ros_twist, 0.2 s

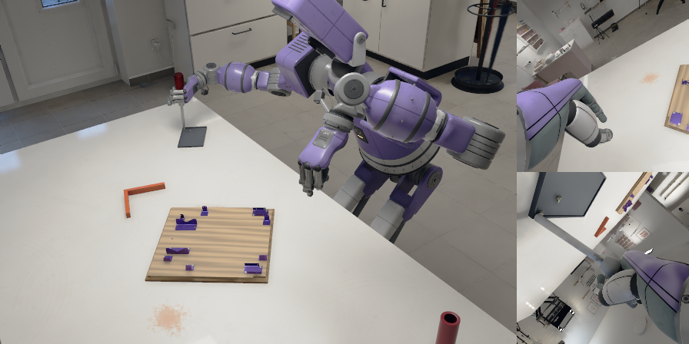R 407 -669 148, 93 -37 0, 37 92 -14, 0, tips 35 64 102, 21 41 64, 5 40 64, -10 38 58. L 471 331 319, 0 0 -100, -97 -25 0, 5, tips 15 -32 124, 15 -62 125, 7 -44 74, -10 -41 66. Base. Camera 1052 1084 983, -43 -72 -55, -84 54 -6

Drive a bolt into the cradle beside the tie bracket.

right_twist: {linear: {x: 0.002, y: 0.032, z: 0.005}, angular: {x: 0.00, y: 0.00, z: 0.00}}
right_gripper: {position: 0.000}
right_thumb: {thumb_x: 0.000, thumb_y: 0.000, thumb_z: 0.000}
right_index: {index_x: 0.000, index_y: 0.000, index_z: 0.000}
right_middle: {middle_x: 0.000, middle_y: 0.000, middle_z: 0.000}
right_ring: {ring_x: 0.000, ring_y: 0.000, ring_z: 0.000}
left_twist: {linear: {x: 0.000, y: 0.000, z: 0.000}, angular: {x: 0.00, y: 0.00, z: 0.00}}
left_gripper: {position: 0.005}
left_thumb: {thumb_x: 0.000, thumb_y: 0.000, thumb_z: 0.000}
left_index: {index_x: 0.000, index_y: 0.000, index_z: 0.000}
left_middle: {middle_x: 0.000, middle_y: 0.000, middle_z: 0.000}
left_ring: {ring_x: 0.000, ring_y: 0.000, ring_z: 0.000}
cmd_vel: {linear: {x: 0.000, y: 0.000}, angular: {z: 0.00}}
